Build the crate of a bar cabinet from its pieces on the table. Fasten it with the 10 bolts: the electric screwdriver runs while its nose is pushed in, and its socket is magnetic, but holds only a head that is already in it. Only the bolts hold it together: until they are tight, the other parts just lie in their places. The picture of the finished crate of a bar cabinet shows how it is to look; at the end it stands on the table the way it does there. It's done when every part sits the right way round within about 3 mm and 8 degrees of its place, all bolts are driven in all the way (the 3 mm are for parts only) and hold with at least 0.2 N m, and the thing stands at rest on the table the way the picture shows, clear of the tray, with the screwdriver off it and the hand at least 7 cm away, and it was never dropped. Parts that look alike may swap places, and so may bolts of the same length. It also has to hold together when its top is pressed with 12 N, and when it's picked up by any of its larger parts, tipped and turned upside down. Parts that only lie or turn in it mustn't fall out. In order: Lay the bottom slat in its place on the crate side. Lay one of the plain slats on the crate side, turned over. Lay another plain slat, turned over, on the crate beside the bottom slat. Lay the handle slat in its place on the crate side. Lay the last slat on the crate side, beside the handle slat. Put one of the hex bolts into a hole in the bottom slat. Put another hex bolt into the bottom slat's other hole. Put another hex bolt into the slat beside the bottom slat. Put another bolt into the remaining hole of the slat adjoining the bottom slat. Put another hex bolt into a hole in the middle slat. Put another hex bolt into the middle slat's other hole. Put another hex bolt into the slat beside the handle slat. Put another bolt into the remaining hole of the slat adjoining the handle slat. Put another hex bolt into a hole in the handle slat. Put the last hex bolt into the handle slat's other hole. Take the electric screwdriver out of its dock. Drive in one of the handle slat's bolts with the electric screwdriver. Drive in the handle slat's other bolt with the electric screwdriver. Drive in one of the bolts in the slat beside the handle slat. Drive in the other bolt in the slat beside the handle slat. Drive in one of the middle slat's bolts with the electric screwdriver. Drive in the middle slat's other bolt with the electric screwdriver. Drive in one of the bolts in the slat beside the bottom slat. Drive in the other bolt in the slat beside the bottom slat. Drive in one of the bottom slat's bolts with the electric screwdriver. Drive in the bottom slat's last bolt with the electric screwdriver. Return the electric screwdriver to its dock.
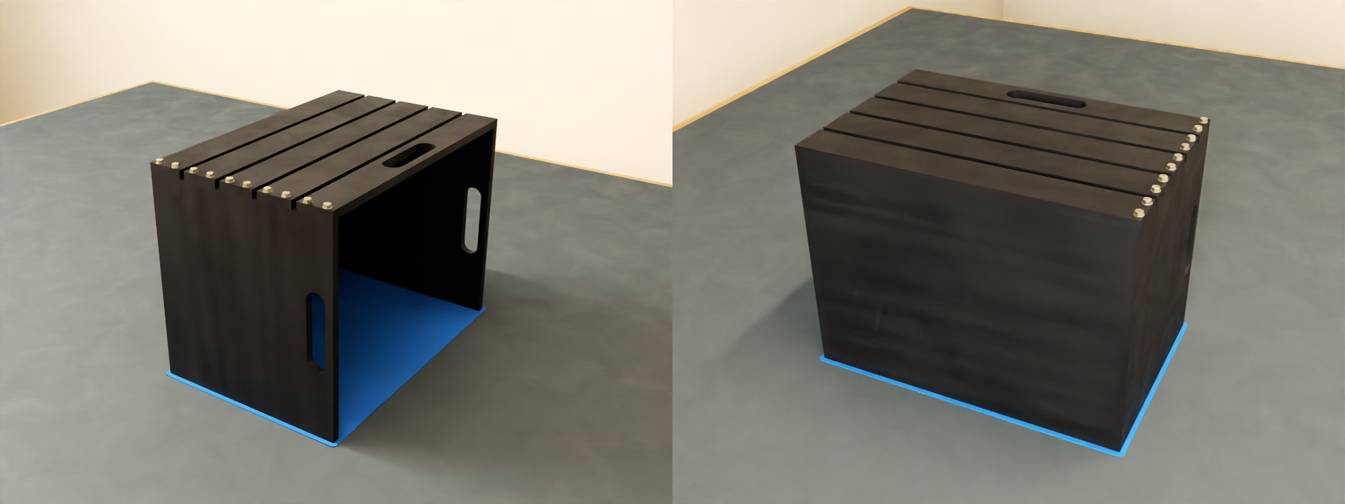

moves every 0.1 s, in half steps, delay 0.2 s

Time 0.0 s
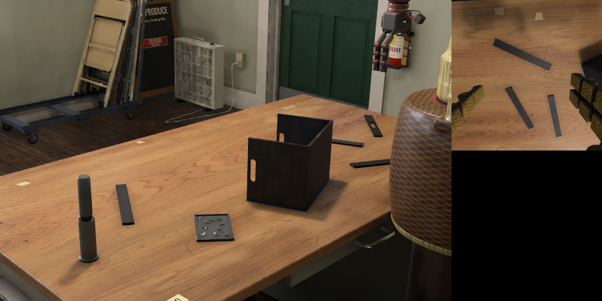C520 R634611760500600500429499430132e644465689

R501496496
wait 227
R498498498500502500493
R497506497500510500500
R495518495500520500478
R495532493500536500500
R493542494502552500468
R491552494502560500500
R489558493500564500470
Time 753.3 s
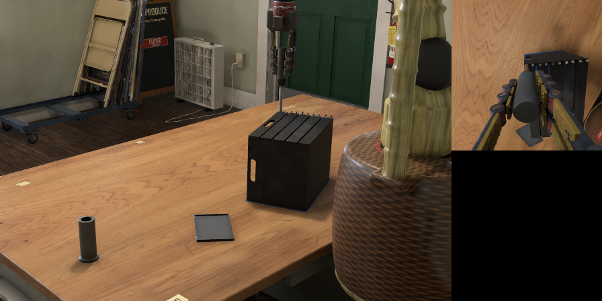C520 R544607739501600500590499457030e582488654

hold
hold
hold
hold
hold
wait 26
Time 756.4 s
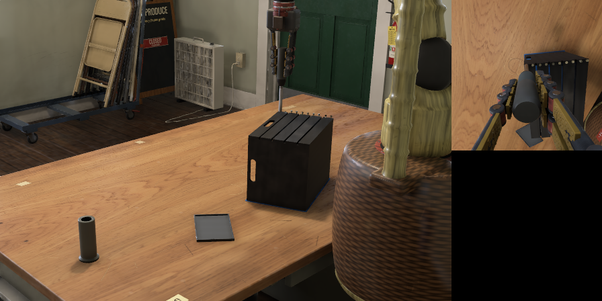C520 R544607739501600500590499457030e582488654

hold
hold
hold
hold
hold
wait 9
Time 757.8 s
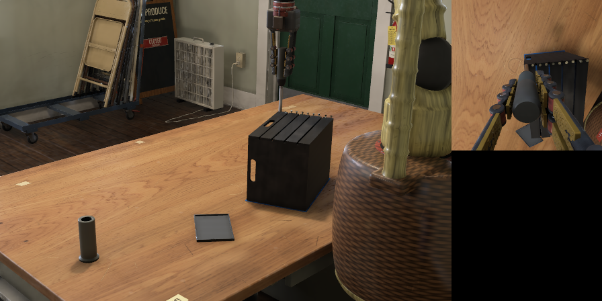C520 R544607739501600500590499457030e582488654

hold
hold
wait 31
R501504496
R500494498
R502488498
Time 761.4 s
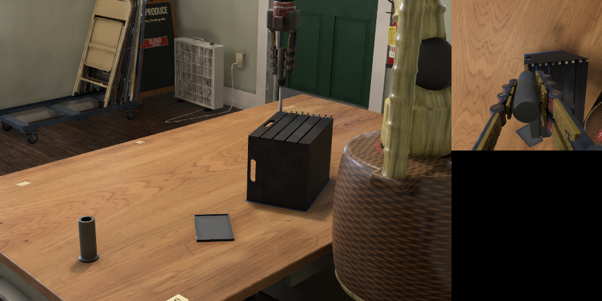C520 R544607739501600500590499457030e582488654

R502486498
R503482497
R501476496
R508476492
R520482486
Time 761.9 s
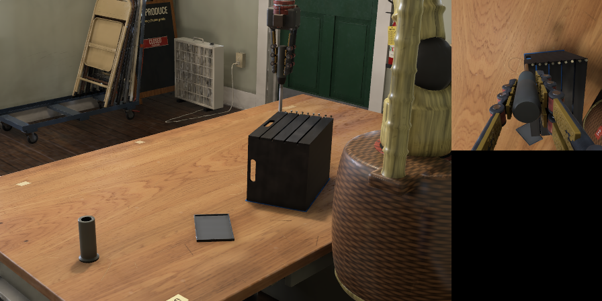C520 R544606739500600499590499457030e583487654

R526488485
R528494486
R525498487
R523498489
R516498491
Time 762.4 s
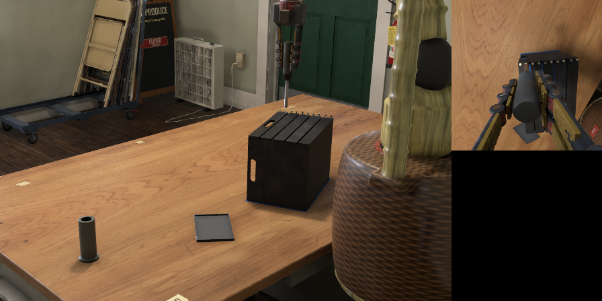C520 R549603737500600499590499457030e586484651

hold
R501498496
hold
hold
hold
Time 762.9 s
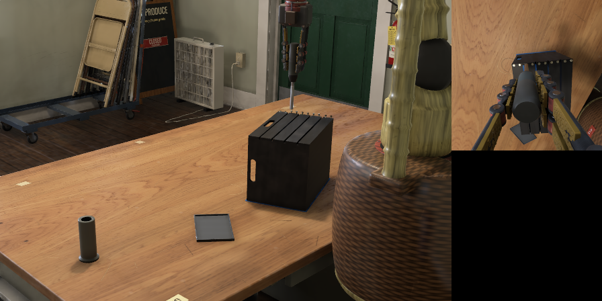C520 R552603736501600499590499457030e587484650

hold
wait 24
R501496496
R500498498
R500500498
R503500497
